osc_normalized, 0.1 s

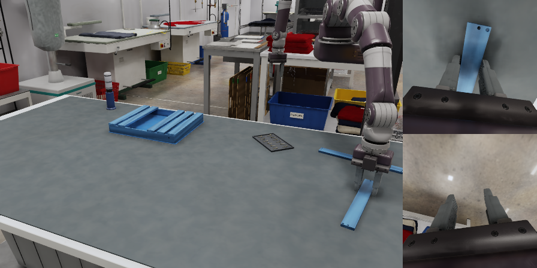R 381 -329 101, 0 0 -100, 87 50 0, 50. L -100 655 12, 0 0 -100, -98 20 0, 36. Base. Camera -6 1622 532, 37 -85 -38, -92 -40 0

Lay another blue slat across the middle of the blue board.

[0.000, 0.000, 0.000, 0.000, 0.000, 0.000, -0.06, 0.000, 0.000, 0.000, 0.000, 0.000, 0.000, 0.54, 0.000, 0.000, 0.000]
